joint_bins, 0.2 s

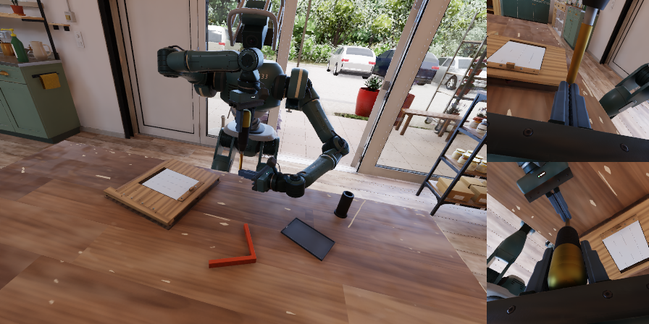R joints 107 5 -85 84 -74 98 26, 413 53 285, 0 -1 -100, 82 -57 1, 36. L joints 43 38 -58 81 -42 76 -94, 418 63 104, -34 -93 -16, -94 35 0, 2. Torso joints 342. Base. Camera 1106 177 563, -85 -14 -51, -21 97 8

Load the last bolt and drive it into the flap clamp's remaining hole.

123 128 134 129 122 132 53 1 128 128 128 128 128 127 128 0 128 128 128 128
